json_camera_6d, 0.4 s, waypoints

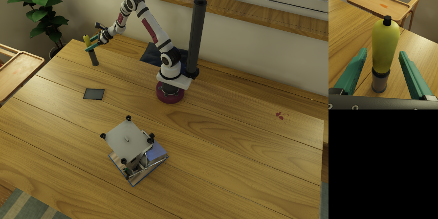R -471 -392 1355, -87 34 35, -10 -82 56, 60. Camera 1054, -1 -56 -83
{"arm": {"position": [-0.471, -0.392, 1.355], "rotation": [-0.482, -0.451, -0.751, -0.099, -0.824, 0.558], "gripper": 0.060}}

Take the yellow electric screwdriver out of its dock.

{"arm": {"position": [-0.474, -0.392, 1.355], "rotation": [-0.481, -0.451, -0.752, -0.098, -0.825, 0.557], "gripper": 0.060}}
